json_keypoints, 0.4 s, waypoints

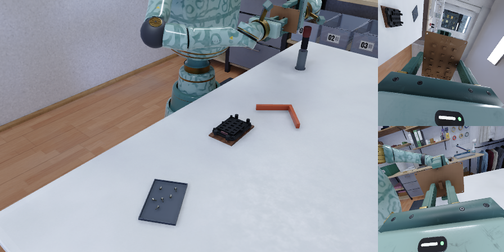R 430 -55 1061, 0 100 0, 100 0 0, 24. L 431 -28 1061, 1 -100 0, 0 0 100, 82. Base. Camera 1021 -1204 1446, -55 62 -55, 75 67 0
{"right": {"points": [429.4, -175.0, 1061.1, 407.8, -55.0, 1061.0, 451.5, -55.1, 1061.0]}, "left": {"points": [430.5, 91.8, 1060.4, 431.1, -28.1, 1111.7, 431.3, -28.4, 1009.7]}, "base": [0.0, 0.0, 0.000]}

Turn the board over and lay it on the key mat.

{"right": {"points": [429.5, -168.2, 1059.9, 408.0, -48.1, 1059.7, 451.8, -48.3, 1059.7]}, "left": {"points": [430.6, 91.7, 1060.4, 431.2, -28.1, 1107.1, 431.3, -28.4, 1014.4]}}
